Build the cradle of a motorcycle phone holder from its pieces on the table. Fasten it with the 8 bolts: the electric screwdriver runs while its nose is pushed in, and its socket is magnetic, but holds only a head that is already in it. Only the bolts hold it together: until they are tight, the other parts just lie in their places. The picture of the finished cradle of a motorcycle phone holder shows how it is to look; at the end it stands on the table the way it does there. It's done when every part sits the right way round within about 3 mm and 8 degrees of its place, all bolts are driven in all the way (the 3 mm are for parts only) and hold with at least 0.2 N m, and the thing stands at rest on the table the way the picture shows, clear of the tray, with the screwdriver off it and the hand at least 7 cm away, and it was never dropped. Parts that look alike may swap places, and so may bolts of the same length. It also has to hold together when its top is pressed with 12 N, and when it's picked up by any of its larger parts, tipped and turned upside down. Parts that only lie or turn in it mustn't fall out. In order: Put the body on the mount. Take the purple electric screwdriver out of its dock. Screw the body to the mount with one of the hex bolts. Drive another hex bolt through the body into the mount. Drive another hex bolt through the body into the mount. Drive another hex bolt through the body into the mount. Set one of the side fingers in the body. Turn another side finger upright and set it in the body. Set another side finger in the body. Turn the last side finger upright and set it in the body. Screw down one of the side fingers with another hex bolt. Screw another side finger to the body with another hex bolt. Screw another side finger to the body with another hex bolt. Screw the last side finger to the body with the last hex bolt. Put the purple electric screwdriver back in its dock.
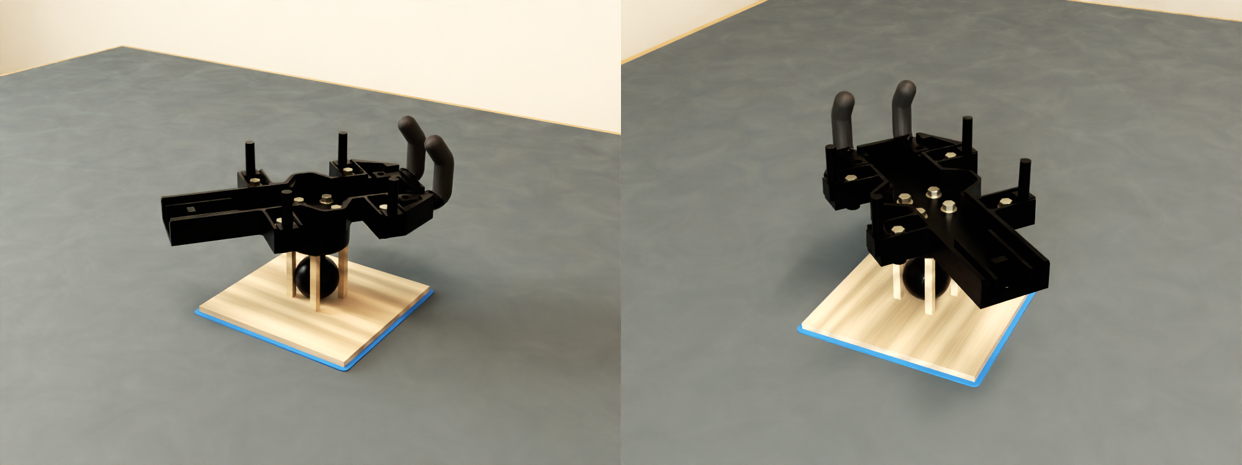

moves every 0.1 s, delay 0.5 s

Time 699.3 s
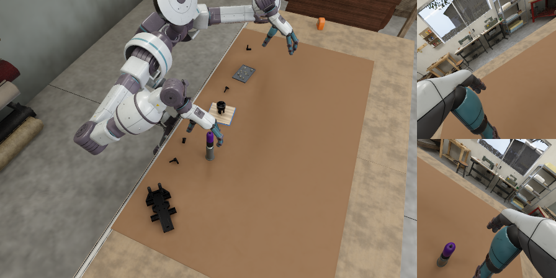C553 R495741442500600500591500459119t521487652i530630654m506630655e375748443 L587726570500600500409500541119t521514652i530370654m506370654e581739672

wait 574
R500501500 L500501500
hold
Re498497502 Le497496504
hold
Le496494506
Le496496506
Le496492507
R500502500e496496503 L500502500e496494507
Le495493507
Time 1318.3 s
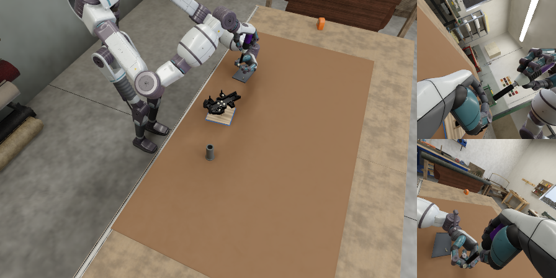C553 R545727574508599508592490538025t522537652i534582654m509583654e433726501 L539762575421482442441497581000t525450632i528433635m509445579e485761704

hold
hold
Li501509494
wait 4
Rm500488495
hold
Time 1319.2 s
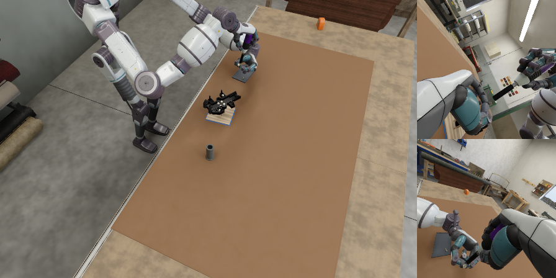C553 R545727574508599508592490538025t522537652i534582654m509583654e433726501 L539762575421482442441497581000t525450632i528433635m509445579e485761704

hold
Ri498490497
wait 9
R501499500500497500500
R501499501500493500500
R501499502499488501500
R501499503499485501500
R501499503499486500500
R501500502499489500500
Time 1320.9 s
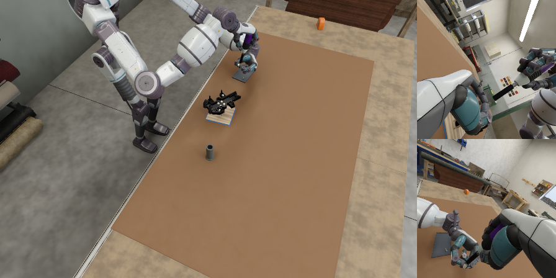C553 R545727574508599508592490538025t522537652i533582654m509583654e433726501 L539762575421482442441497581000t525450632i528433635m509445579e485761704

R500499501
R500498500500498500500e501496498
hold
hold
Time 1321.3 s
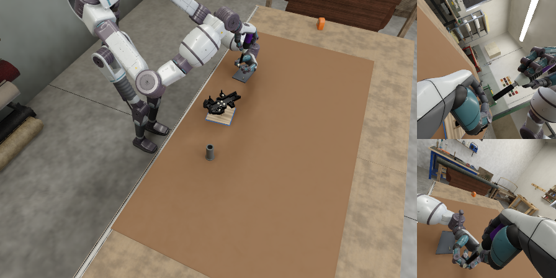C553 R546727575506600508585491552025t522537652i533582654m509583654e435725502 L539762575421482442441497581000t525450632i528433635m509445579e485761704

hold
hold
Rt502522493
Lt501493497
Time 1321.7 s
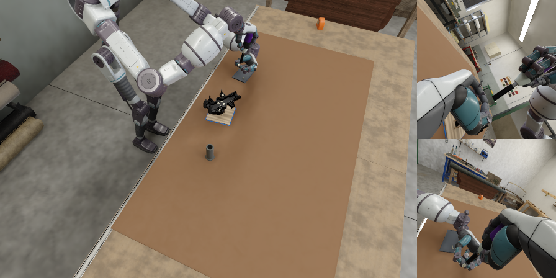C553 R546728575505600507579491560025t522537652i533582654m509583654e436724502 L539762575421482442441497581000t525450632i528433635m509445579e485761704

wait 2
Rm499488495
R498499500
R491501499501500495500
R482502498501500490500
R483503497501500492500
R492501499501499496500
R500502501 L500499500
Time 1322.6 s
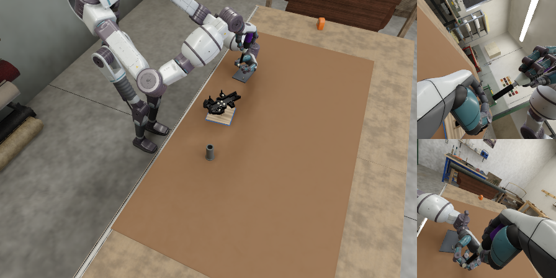C553 R546728575505600507579491560025t522537652i533582654m509583654e436723502 L539762575421482442441497581000t525450632i528433635m509445579e485761704

R502503501
R501502500
R499500499500498500500
R496500499500497499500
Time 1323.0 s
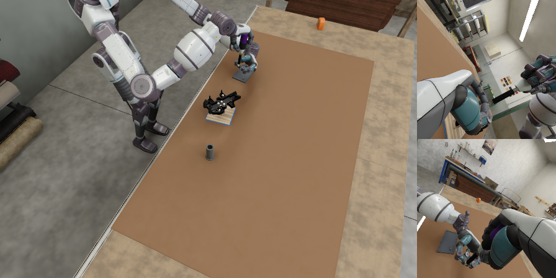C553 R541728575515598509578483560025t522537652i533582654m509583653e429728498 L539762575421482442441497581000t525450632i528433635m509445579e485761704

R494500499501496497500
R492500499501494494500
R489500499500493491500
R488501499500493489500
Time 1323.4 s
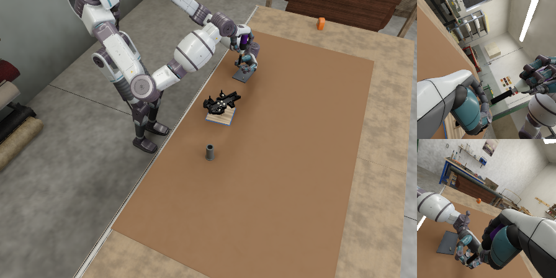C553 R542730575515598509577482561025t522537652i533582654m509583653e428729498 L540762575421482442441496581000t525450632i528433635m509445579e485761704

R488502499500493489500
R492501499500495493500
R497499500500498497500
hold
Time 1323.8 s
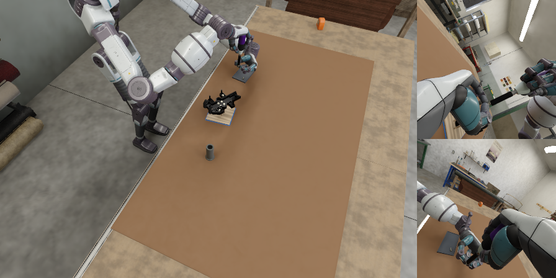C553 R539730575520597511572478566025t522537652i533582654m509583654e425731497 L539762575421482442441496581000t525450633i528433635m509445579e485761704

R500499500t501523492
hold
hold
Lt500495498i501507496
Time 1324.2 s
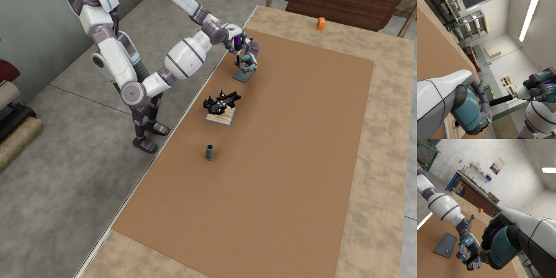C553 R536731574532594513563469572025t522537652i533582654m509583653e417735494 L539762575421482442441497581000t525450633i528433635m509445579e485761704

Lt500498499i500502498
Lt500501500i500499500
hold
Lt500502500i500499500
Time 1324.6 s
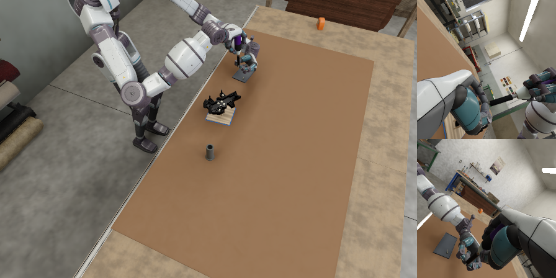C553 R536731574532594513563469572025t522537652i533582654m509583653e417735494 L540762575421482442441497581000t525450633i528433635m509445579e485761704

Lt500502500i500499500
Lt500503500i500497500
Lt500502500
Lm500501503
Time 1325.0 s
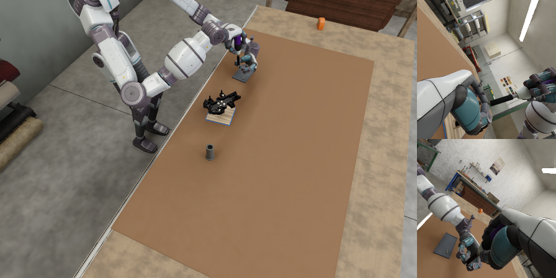C553 R536731574532594513563469571025t522537652i533582654m509583653e417735494 L539762575421482442441496581000t525451633i527432635m509445579e485761704

Lt500501500m500501507
L500500500t499502500i499498500m500502509
L500501500t499504500i499497500m500500508
L500503500m499499506
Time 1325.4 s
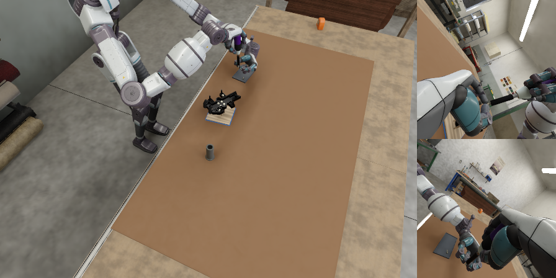C553 R536730574532594513563469572025t522537652i533582654m509583653e417735494 L539762575421482442441496581000t525454633i527430635m509445579e485761704

L499506500
L499509500m500500502
L499511500
L500511500m500500501
